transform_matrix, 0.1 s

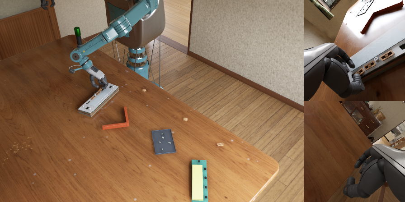R 431 -370 262, 0 0 -100, 97 26 0, 15, tips 17 26 107, 17 68 108, 6 43 74. L 537 324 37, -3 9 -100, 47 -88 -9, 9, tips 18 -30 107, 18 -64 107, 7 -43 74. Base. Camera 1206 1491 1044, -51 -57 -64, -74 68 -1
right matrix: -0.257 0.966 -0.001 0.431 0.966 0.257 0.000 -0.370 0.000 -0.001 -1.000 0.262; gripper: 0.015; thumb: 0.017 0.026 0.107; index: 0.017 0.068 0.108; middle: 0.006 0.043 0.074
left matrix: 0.882 0.470 -0.028 0.537 0.470 -0.878 0.092 0.324 0.019 -0.095 -0.995 0.037; gripper: 0.009; thumb: 0.018 -0.030 0.107; index: 0.018 -0.064 0.107; middle: 0.007 -0.043 0.074
base: 0.000 0.000 0.000

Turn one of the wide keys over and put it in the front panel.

right thumb: 0.017 0.025 0.106; index: 0.017 0.069 0.108; middle: 0.006 0.043 0.073
left matrix: 0.882 0.470 -0.028 0.537 0.470 -0.878 0.092 0.324 0.019 -0.095 -0.995 0.035; gripper: 0.010; thumb: 0.018 -0.029 0.107; index: 0.017 -0.065 0.107
